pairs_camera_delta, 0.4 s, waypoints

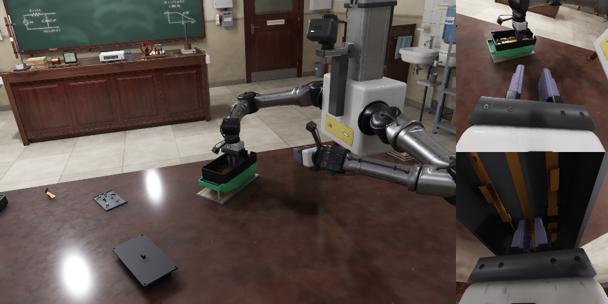R 27 46 1573, 8 91 40, -80 -18 58, 13. L 251 4 1175, -38 -10 92, 92 -18 36, 29. Base. Camera 779, -6 -91 -41

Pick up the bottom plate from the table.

R: position x=+1 y=+2 z=-4 | L: rotation rx=+0.2 ry=-0.1 rz=+0.1 | base forward=+0 left=+0 turn_left=+0.0
